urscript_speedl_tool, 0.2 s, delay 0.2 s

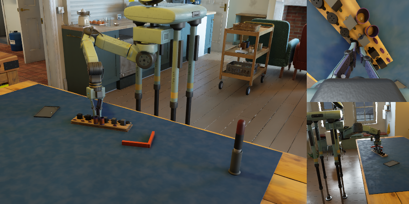R -287 663 1471, 1 100 -8, -81 -4 -58, 9. Base. Camera 707, 1 37 93, 100 -2 0

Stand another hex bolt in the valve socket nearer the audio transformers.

speedl(in_tool([0.000, 0.000, -0.015, 0.00, 0.00, 0.00]), a=5)
rq_move(235)
set_base([0.000, 0.000, 0.00])
